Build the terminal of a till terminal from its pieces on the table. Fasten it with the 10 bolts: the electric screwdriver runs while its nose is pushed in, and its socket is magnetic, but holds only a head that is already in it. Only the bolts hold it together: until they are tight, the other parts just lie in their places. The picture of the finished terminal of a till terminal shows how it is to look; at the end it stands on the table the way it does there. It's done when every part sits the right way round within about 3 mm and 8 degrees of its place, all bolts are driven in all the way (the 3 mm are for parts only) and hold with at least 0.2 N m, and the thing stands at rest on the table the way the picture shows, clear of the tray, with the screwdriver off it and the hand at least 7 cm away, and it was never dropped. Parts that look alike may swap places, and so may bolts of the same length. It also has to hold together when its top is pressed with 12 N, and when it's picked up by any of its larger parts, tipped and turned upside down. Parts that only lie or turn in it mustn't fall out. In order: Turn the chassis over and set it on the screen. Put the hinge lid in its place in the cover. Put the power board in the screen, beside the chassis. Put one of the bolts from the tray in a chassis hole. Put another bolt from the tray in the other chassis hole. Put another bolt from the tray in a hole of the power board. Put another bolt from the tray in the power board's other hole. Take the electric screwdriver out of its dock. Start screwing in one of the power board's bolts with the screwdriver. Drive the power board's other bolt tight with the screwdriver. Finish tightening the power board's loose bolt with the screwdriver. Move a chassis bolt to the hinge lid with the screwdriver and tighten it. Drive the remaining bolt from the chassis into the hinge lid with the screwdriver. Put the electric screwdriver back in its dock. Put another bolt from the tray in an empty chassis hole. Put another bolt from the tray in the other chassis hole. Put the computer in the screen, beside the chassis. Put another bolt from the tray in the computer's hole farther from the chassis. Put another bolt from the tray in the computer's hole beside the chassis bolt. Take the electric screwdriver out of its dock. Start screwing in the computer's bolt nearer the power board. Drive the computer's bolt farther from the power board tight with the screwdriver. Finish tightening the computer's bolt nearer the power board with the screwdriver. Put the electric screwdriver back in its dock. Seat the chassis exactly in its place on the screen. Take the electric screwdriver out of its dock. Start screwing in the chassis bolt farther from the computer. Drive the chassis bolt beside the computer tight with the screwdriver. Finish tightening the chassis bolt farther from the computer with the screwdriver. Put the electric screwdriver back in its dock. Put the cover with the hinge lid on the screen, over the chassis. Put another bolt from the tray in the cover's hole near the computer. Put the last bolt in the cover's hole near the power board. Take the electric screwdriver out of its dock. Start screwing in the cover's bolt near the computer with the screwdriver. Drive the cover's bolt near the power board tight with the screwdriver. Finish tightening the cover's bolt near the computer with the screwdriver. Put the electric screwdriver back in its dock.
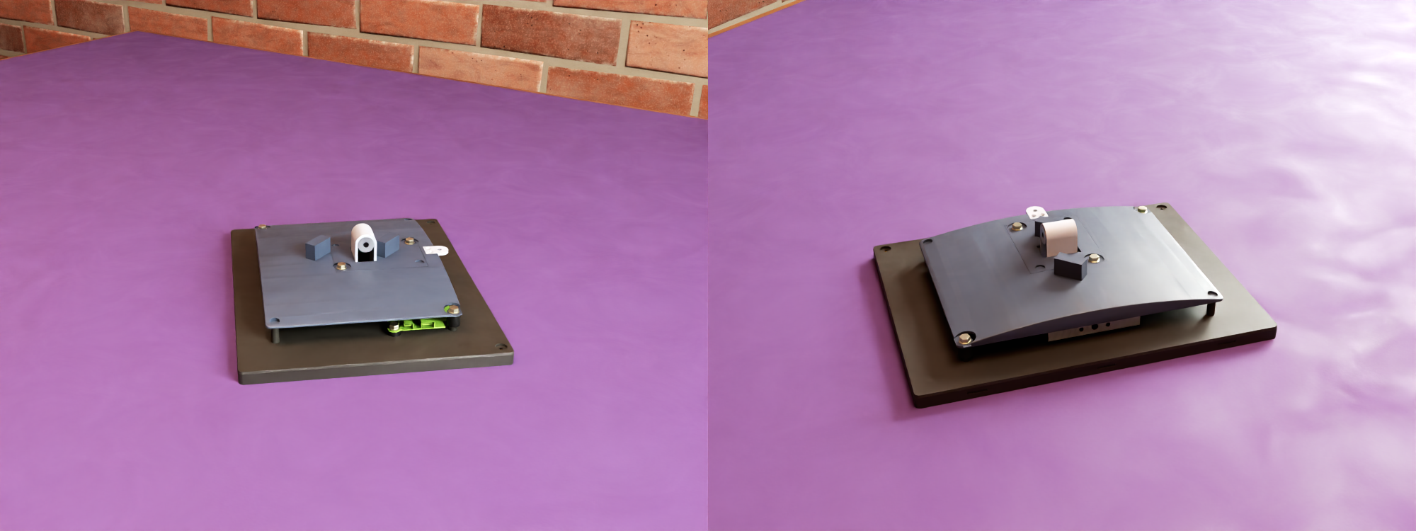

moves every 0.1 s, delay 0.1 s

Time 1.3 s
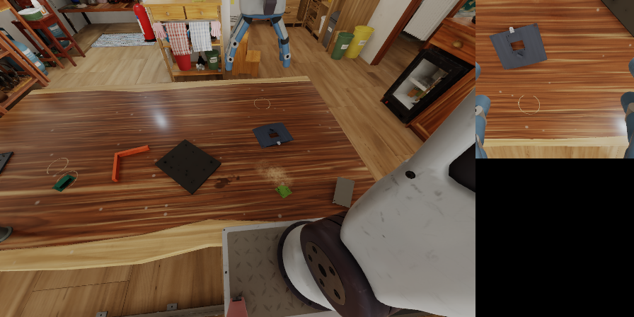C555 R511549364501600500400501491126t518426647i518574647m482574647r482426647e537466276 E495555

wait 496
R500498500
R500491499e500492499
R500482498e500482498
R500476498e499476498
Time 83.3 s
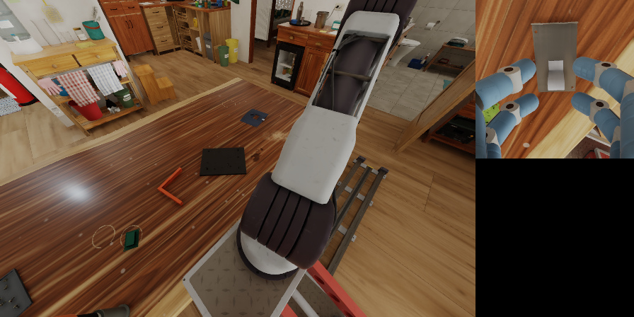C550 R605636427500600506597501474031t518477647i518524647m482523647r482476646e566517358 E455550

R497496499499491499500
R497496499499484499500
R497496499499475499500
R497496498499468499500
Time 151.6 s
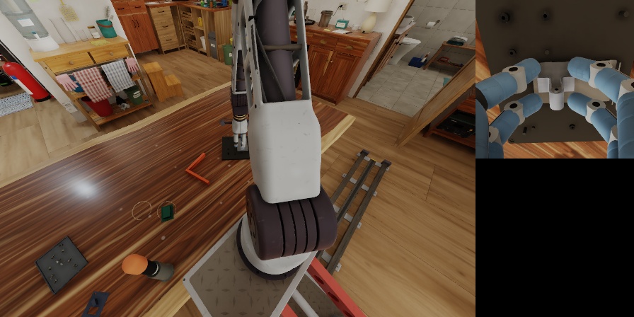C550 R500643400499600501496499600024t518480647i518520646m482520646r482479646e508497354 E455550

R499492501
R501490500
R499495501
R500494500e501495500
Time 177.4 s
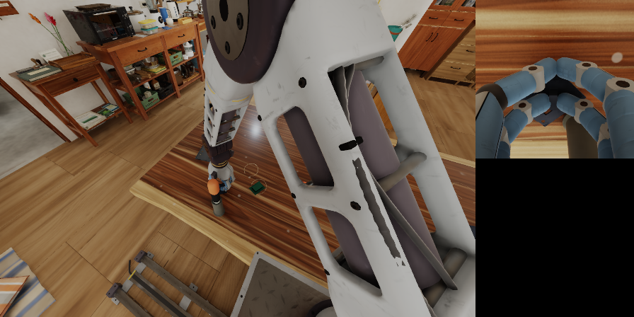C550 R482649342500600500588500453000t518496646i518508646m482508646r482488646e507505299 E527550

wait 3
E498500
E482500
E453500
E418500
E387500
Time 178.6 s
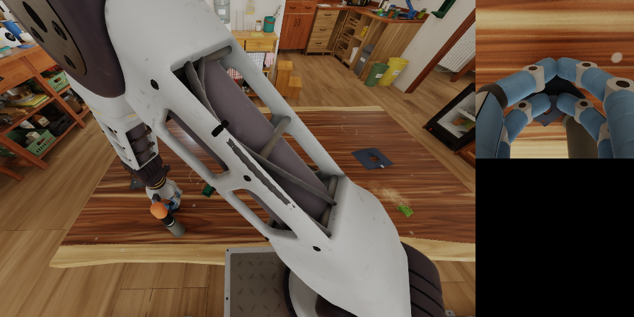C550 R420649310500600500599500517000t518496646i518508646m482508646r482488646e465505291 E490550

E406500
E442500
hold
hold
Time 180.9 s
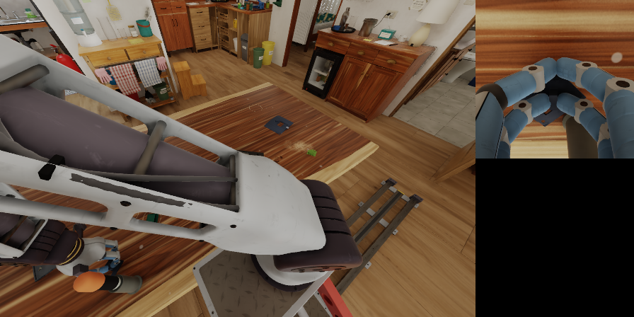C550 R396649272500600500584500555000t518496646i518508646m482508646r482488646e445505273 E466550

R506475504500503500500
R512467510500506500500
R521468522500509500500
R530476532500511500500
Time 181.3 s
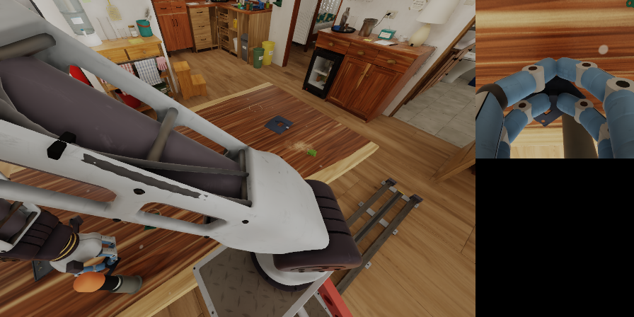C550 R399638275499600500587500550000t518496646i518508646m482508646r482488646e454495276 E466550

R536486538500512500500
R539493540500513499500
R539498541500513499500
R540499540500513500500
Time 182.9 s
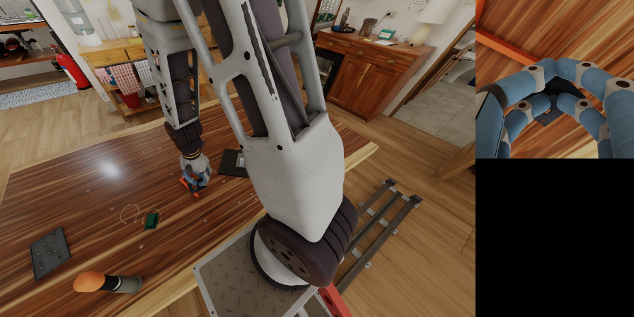C550 R465633342499600500597501476000t518496646i518508646m482508646r482488646e490483318 E466550

R538500540500514499500
R538501541500513499500
R539502541501513500500
R539502540501513500500
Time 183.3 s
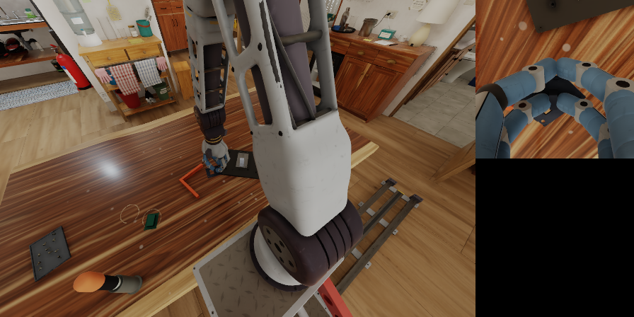C550 R481633359500600500590500457000t518496646i518508646m482508646r482488646e501484328 E466550

R538501541501514499500
R536501541500514499500
R536500539500513499500
R538499537500513500500
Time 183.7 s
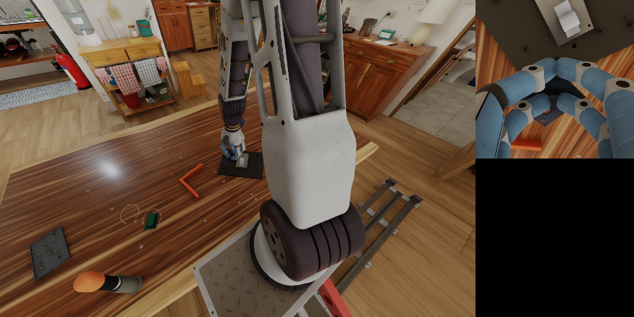C550 R497634376499600500580500440000t518496646i518508646m482508646r482488646e511487336 E466550

R539498537501513500500
R540498538501514499500
R538499538500514499500
R538501538500513499500
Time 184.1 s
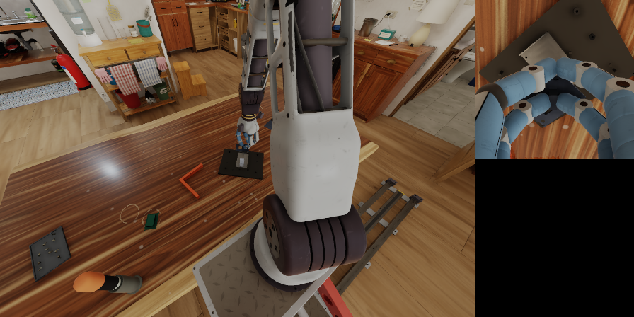C550 R513633391500600500567500425000t518496646i518508646m482508646r482488646e521491343 E466550

R538501538501513500500
R539501538501513500500
R539500538500514500500
R538500538500514499500
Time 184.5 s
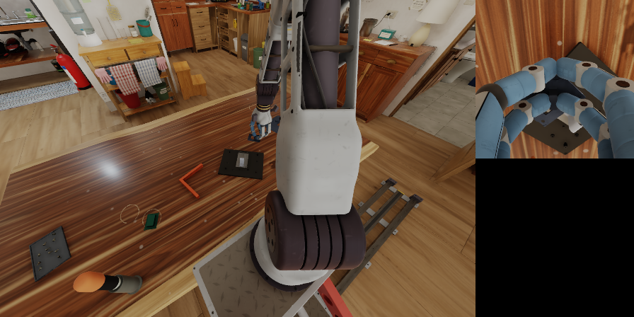C550 R529634407499600500551500414000t518496646i518508646m482508646r482488646e530497350 E466550

R538500538500513499500
R537501538501513499500
R537500539501513500500
R536499540501513500500
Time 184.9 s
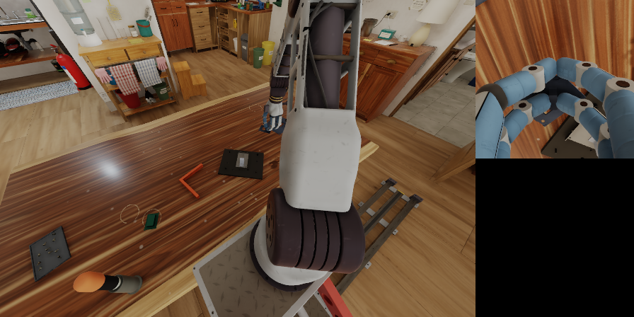C550 R543634421500600500536500407000t518496646i518508646m482508646r482488646e536503355 E466550

R537499540500513500500
R536499539500513499500
R536502540500511499500
R536504540501509500500
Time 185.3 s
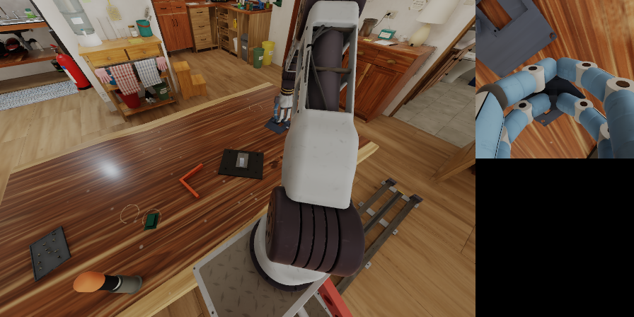C550 R559633438500600500517500401000t518496646i518508646m482508646r482488646e544515363 E466550

R534515537501506500500
R530525532501504500500
R519531521
R510527510
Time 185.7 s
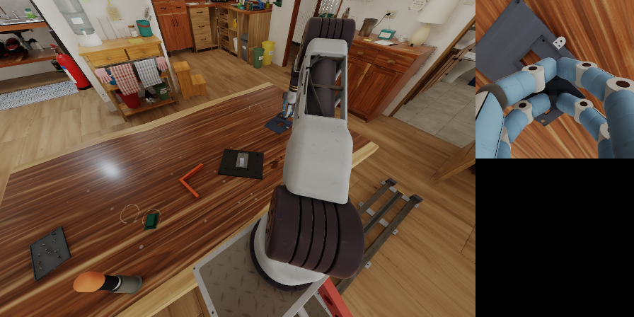C550 R573639453500600500507500400000t518496646i518508646m482508646r482488646e552534371 E466550

R502519503
R500514501
R500506500
R500503500
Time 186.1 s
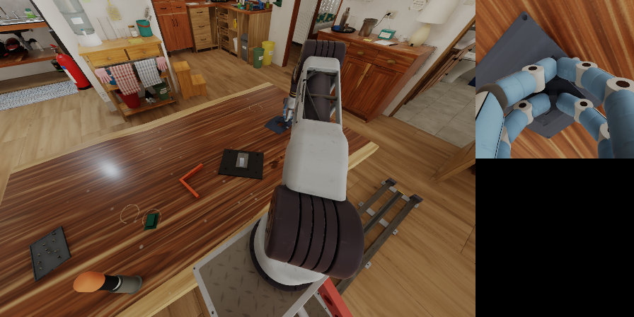C550 R575648456500600500507500400000t518496646i518508646m482508646r482488646e554544374 E466550

hold
hold
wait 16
R500501500
hold
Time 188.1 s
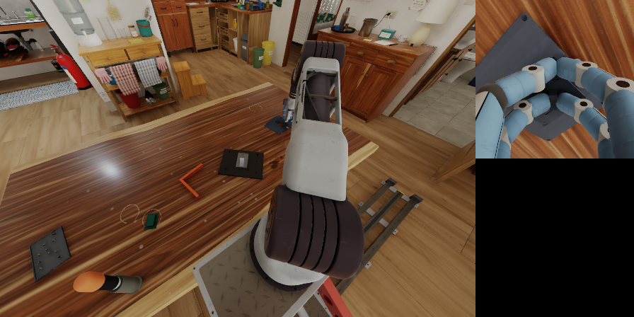C550 R575648456500600501507501400000t518496646i518508646m482508646r482488646e554543374 E466550

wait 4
R500500499
R499501499
R499503499
R499506500
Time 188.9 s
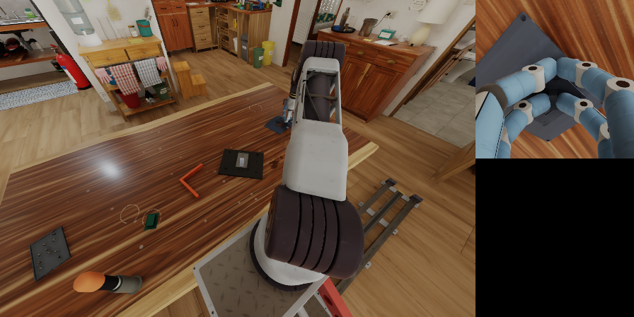C550 R575649455500600501507501400000t518496646i518508646m482508646r482488646e554543374 E466550

R500509500
R500511501
R500511500
R500509500
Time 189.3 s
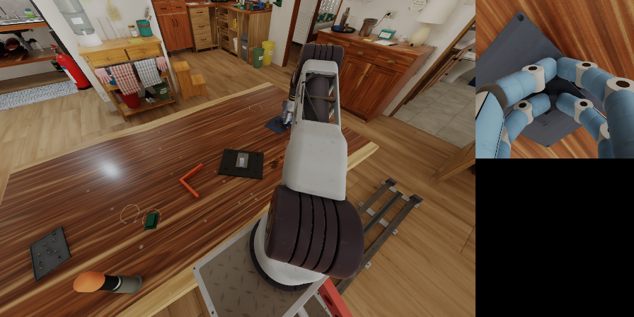C550 R575653455500600500507500400000t518496646i518508646m482508646r482488646e554546374 E466550

R500507500e496504503
R501506500
R500504499
hold
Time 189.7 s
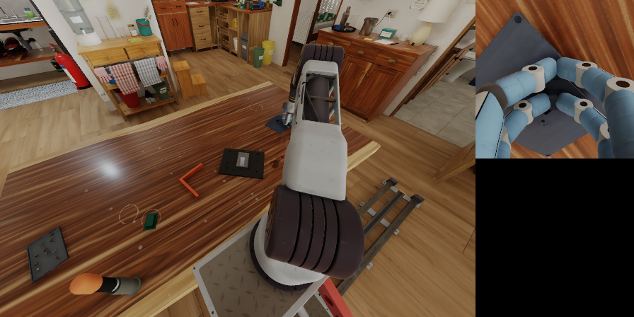C550 R576653454500600500507500400000t518496646i518508646m482508646r482488646e555545374 E466550

hold
R500501500
hold
hold
hold
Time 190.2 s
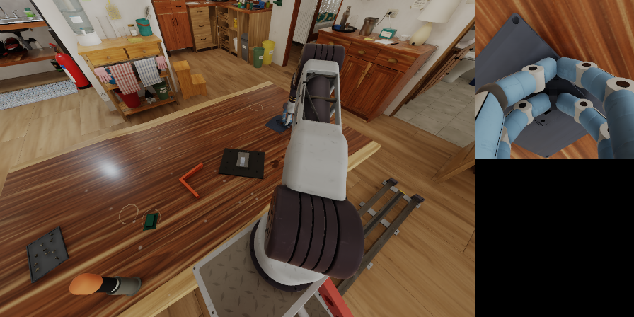C550 R576653454500600501507501400000t518496646i518508646m482508646r482488646e554545374 E466550

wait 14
R499499501
R499498502
hold
hold
hold
hold
hold
hold
R500501500
hold
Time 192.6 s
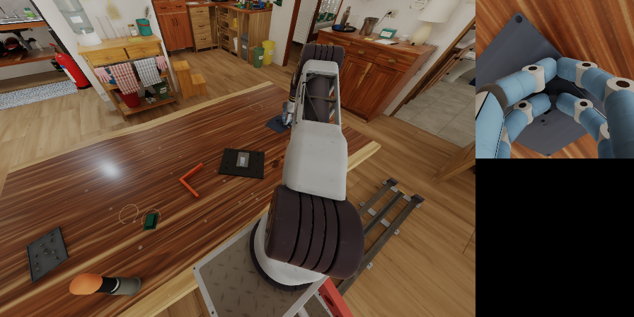C550 R576653455500600501507501400000t518496646i518508646m482508646r482488646e554545374 E466550

hold
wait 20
R499500500
R499499501
hold
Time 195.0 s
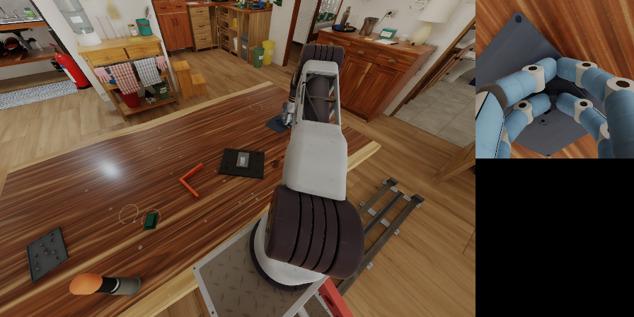C550 R575653455500600501507501400000t518496646i518508646m482508646r482488646e554545374 E466550

R500500500
hold
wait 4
R500501499
hold
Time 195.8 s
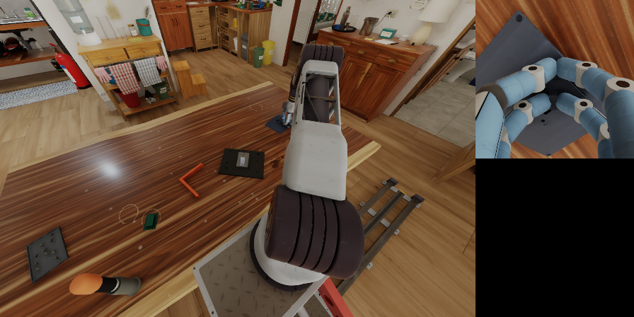C550 R575653455500600501507501400000t518496646i518508646m482508646r482488646e554545374 E466550

R500500500
hold
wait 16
R500501500
R500502500
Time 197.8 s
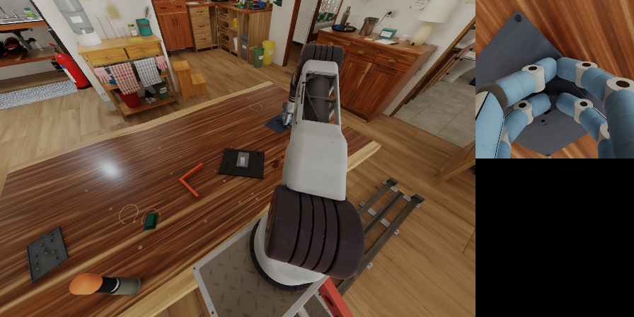C550 R575653455500600501507501400000t518496646i518508646m482508646r482488646e554545374 E466550

hold
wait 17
R500501500
hold
hold
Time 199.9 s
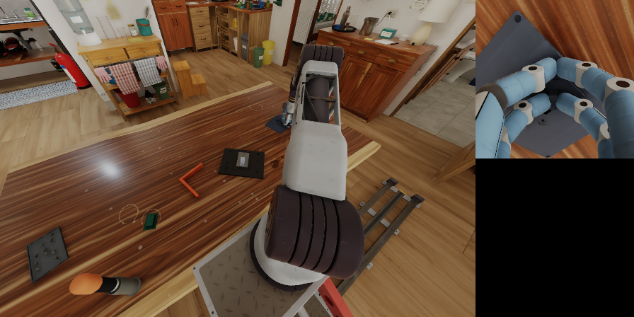C550 R575654455500600501507501400000t518496646i518508646m482508646r482488646e554546374 E466550

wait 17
Rt500505498
Rt500501499i500496498m500498499r500503499
Rt500494499i500503499m500503500r500499500
Rt500489500i500507500m500507501r500496501
Rt500490500i500508501m500507501r500496501
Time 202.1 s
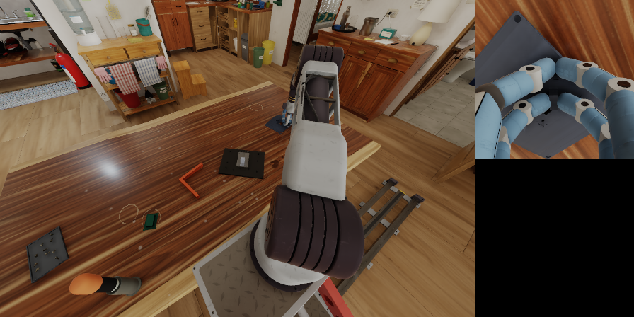C550 R575654455500600501507501400004t518491646i518510645m482511646r482487646e554546374 E466550

Rr500496501
Rr500498500
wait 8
R500498500
R500495499
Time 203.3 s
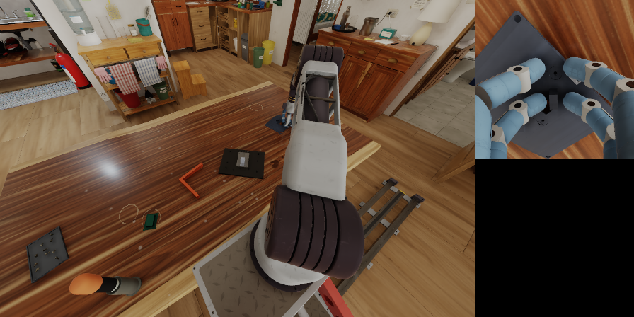C550 R575654455500600501507501400016t518484646i518516647m482516647r482484646e554546374 E466550

R500492499
R501491500
R501491500
R500491500
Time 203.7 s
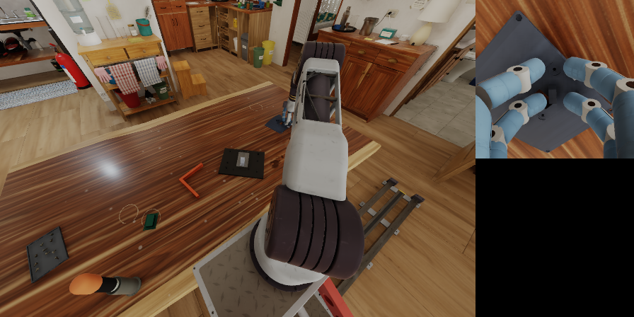C550 R576651454500600501507501400016t518484646i518516647m482516647r482484646e554543374 E466550

R499493500e502498497
R499496501
hold
hold
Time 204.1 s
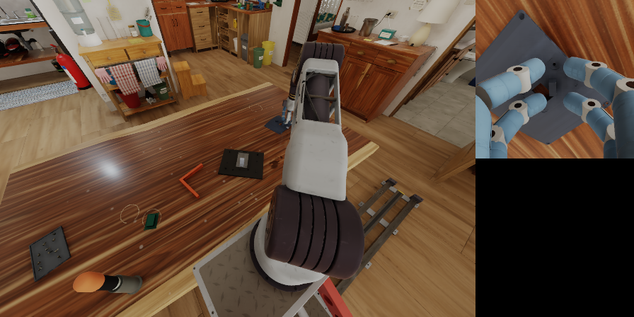C550 R575650456500600501507501400016t518484646i518516647m482516647r482484646e553545374 E466550

hold
hold
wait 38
Rt500491503i500508503m500508503r500492503
Rt500473506i500527505m500527505r500473506
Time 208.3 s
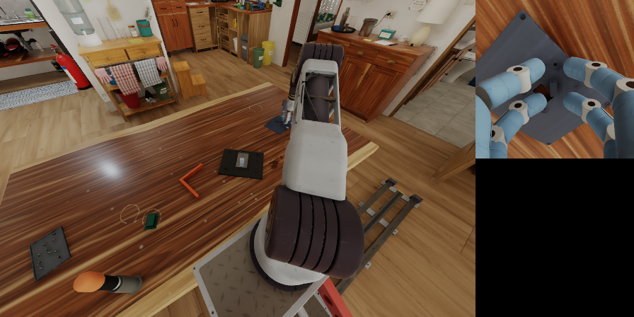C550 R575651456500600501507501400016t518484646i518516647m482516647r482484646e553545374 E466550

Rt500455503i500546502m500546502r500455503
Rt500456498i500548497m500548497r500452497
Rt500469495i500534495m500534495r500466495
Rt500484496
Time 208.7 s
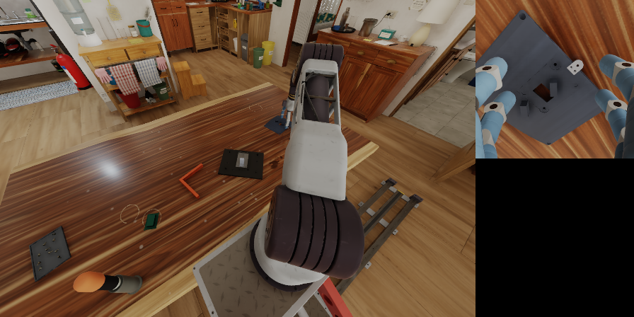C550 R575651456500600501507501400099t518442651i518557651m482557651r482443651e553545374 E466550

Rm500506498r500494498
Ri500502499
hold
hold
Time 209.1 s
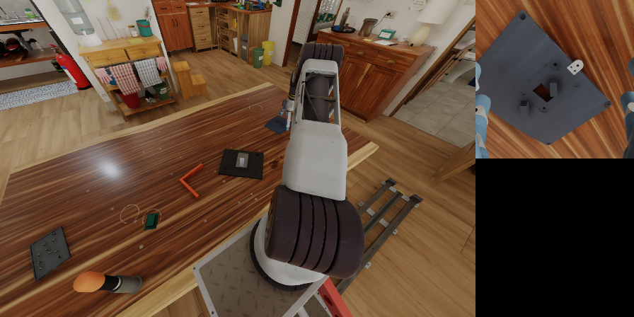C550 R575651456500600501507501400126t518426647i518574647m482574647r482426647e553545374 E466550

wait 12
Rt500501500i500499500r500501500
R501500496500499500500t500505500i500496500m500496500r500504500
R504499490500497500500t500508500i500493500m500493500r500507500
R506499484500491500500t500510500i500491500m500490500r500509500
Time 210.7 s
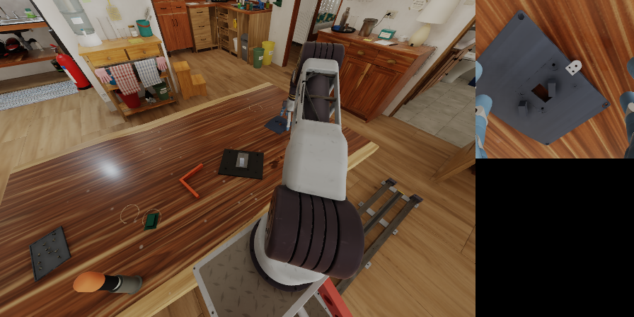C550 R575651455500600501508501400126t518429647i518571647m482571647r482429647e554544374 E466550

R508500480500484500500t500510499i500490499m500490499r500510499
R509500477500475500500t500508499i500489499m500490499r500510499
R510499477500468499500t500506500i500489500m500490500r500510500
R509499477499463499500t500505500i500489500m500489500r500510500
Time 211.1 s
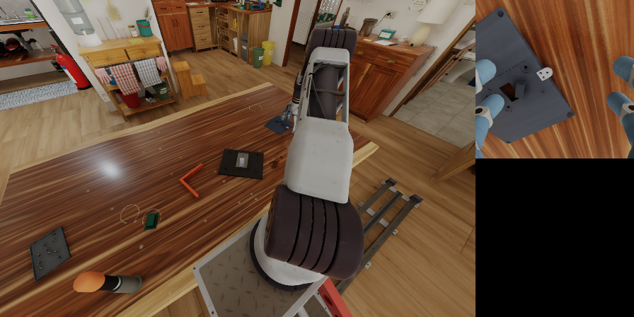C550 R579650445500600501541501409098t518442647i518556646m482557646r482443647e556534370 E466550

R509499477499460500500t500506500i500489500m500489500r500511500
R510499476500458500500t500507500i500489497m500488497r500512498
R510499476500458500500t500508500i500489492m500488492r500512493
R509498476500458500500t500508500i500489488m500489488r500511489
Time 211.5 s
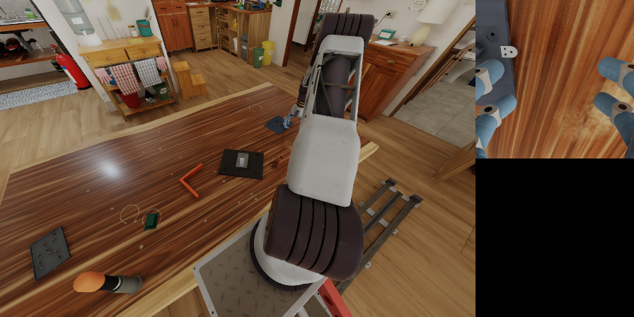C550 R583650435500600501585500448076t518450647i518542643m482541644r482458644e559527366 E466550

R508499477499458500500t500508497i500493492m500494492r500510487
R508499477500458499500t500509493i500496493m500496493r500504493
R509501477500458499500t500509490i500497495m500497495r500503495
R510499476500458500500t500507491
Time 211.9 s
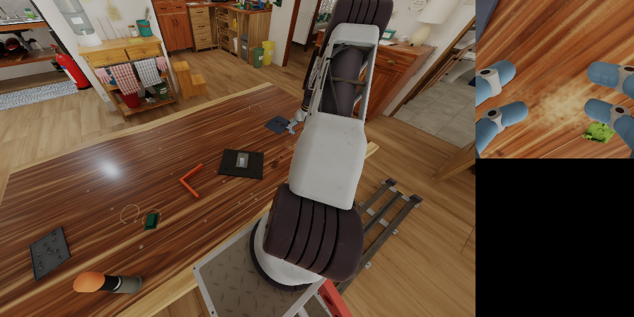C550 R586650425501600501600499506055t518462640i518533633m482533633r482467633e561521362 E466550

R510500476499458500500r500501498
R509499476499458500500t500502495
R509501476499458500500t500503496
R509501476500462500500t500503501i500494498m500494498r500505498
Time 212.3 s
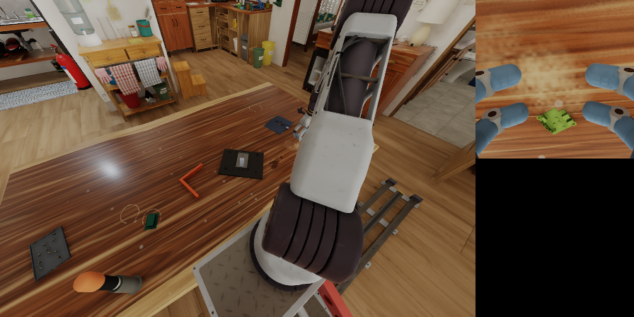C550 R590650415500600500579500562050t518467632i518532631m482532631r482468631e565517357 E466550

R509503477500467500500t500506501i500489496m500489496r500511496
R510504478500475500500t500499500i500501500m500501500r500499500
R510506479500483500500t500499497
R508510481499491500500
